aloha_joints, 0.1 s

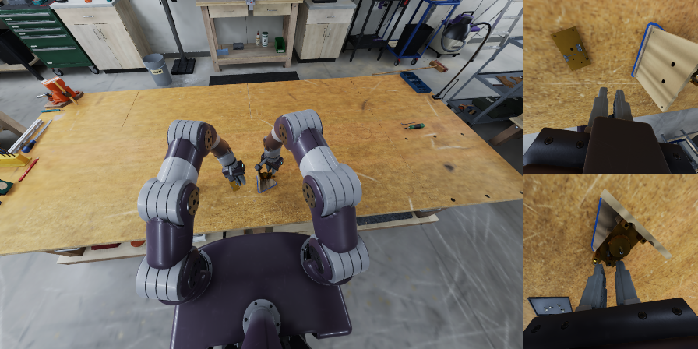R joints -12 43 28 78 -6 28 58, 507 -108 103, 6 -4 -100, 66 75 1, 18. L joints -10 50 22 80 29 39 -18, 460 47 91, -18 -28 -94, -5 -95 29, 12. Torso joints 744. Base. Camera 13 -7 846, 54 -6 -84, -10 -99 0
[-0.179, 0.873, 0.384, 1.389, 0.506, 0.685, -0.321, 0.13, -0.202, 0.753, 0.490, 1.357, -0.100, 0.487, 1.011, 0.19, 0.744, 0.000, 0.000, 0.000]

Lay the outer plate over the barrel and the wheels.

[-0.179, 0.873, 0.383, 1.388, 0.506, 0.685, -0.320, 0.13, -0.186, 0.724, 0.468, 1.360, -0.089, 0.533, 0.984, 0.19, 0.743, 0.000, 0.000, 0.000]
